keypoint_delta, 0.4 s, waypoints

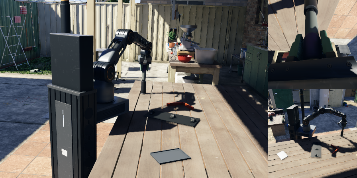R 91 374 2094, -3 98 21, -98 1 -17, 35. Base. Camera 571, 1 25 97, 100 -3 0

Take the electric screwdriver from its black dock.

R499456498467499495535499507 B500500500
